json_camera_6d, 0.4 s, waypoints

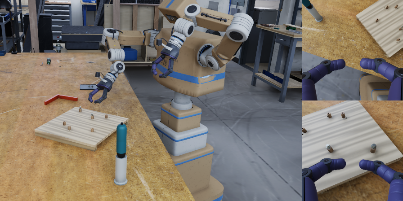R -296 11 1630, -49 78 -38, -71 -11 69, 21, tips 0 -19 130, 0 18 131. L 24 -101 1359, -48 87 2, -55 -32 77, 23, tips 0 20 130, 0 -19 131. Base. Camera 1440, 5 -93 -35
{"right": {"position": [-0.296, 0.011, 1.630], "rotation": [-0.501, -0.612, -0.612, -0.710, -0.113, 0.695], "gripper": 0.021, "thumb": [0.000, -0.019, 0.130], "index": [0.000, 0.018, 0.131]}, "left": {"position": [0.024, -0.101, 1.359], "rotation": [-0.677, -0.362, -0.641, -0.554, -0.323, 0.767], "gripper": 0.023, "thumb": [0.000, 0.020, 0.130], "index": [0.000, -0.019, 0.131]}, "base": [0.000, 0.000, 0.000]}

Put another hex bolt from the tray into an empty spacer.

{"right": {"position": [-0.305, -0.018, 1.719], "rotation": [-0.729, -0.477, -0.491, -0.536, -0.047, 0.843], "gripper": 0.016, "thumb": [0.000, -0.017, 0.129], "index": [0.000, 0.015, 0.129]}, "left": {"position": [0.025, -0.101, 1.359], "rotation": [-0.677, -0.362, -0.641, -0.555, -0.322, 0.767], "gripper": 0.023, "thumb": [0.000, 0.020, 0.130], "index": [0.000, -0.019, 0.131]}, "base": [0.000, 0.000, 0.000]}
